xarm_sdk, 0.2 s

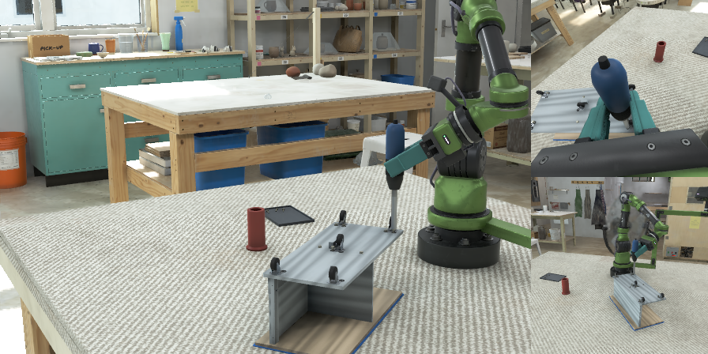R 261 112 250, 56 -63 -54, -74 -67 0, 32. Camera 1087 1149 540, -46 -85 -23, -88 48 -2
arm.set_servo_cartesian([261.0, 112.2, 250.0, 179.8, -57.5, -47.9])
arm.set_gripper_position(293)

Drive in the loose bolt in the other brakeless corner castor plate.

arm.set_servo_cartesian([259.7, 114.5, 249.9, 180.1, -57.8, -48.0])
arm.set_gripper_position(2)
